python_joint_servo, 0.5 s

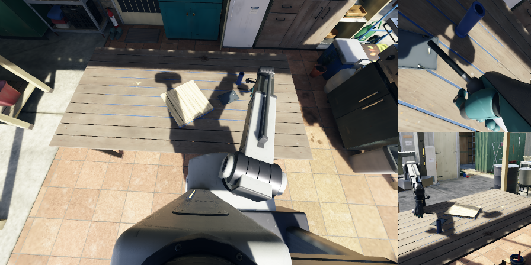R joints 18 79 116 -9 -71 -4, 596 -201 83, -52 -4 -85, 83 -26 -50, 0, tips 35 65 102, 18 32 74, 5 29 74, -8 26 68, -19 27 70. Torso joints 690. Base. Camera 10 172 884, 36 1 -93, 3 -100 0
arm.servo_j([0.312, 1.371, 0.116, -0.161, -1.243, -0.073])
arm.gripper.move(0.000)
arm.move_thumb(0.035, 0.065, 0.102)
arm.move_index(0.018, 0.032, 0.074)
arm.move_middle(0.005, 0.029, 0.074)
arm.move_ring(-0.008, 0.026, 0.068)
arm.move_little(-0.019, 0.027, 0.070)
torso.move(0.690)
base.move(0.000, 0.000, 0.000)

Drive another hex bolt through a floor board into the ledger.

arm.servo_j([0.340, 1.349, 0.111, -0.038, -1.371, 0.200])
arm.move_thumb(0.034, 0.067, 0.101)
arm.move_index(0.020, 0.032, 0.074)
arm.move_ring(-0.009, 0.028, 0.052)
arm.move_little(-0.018, 0.027, 0.048)
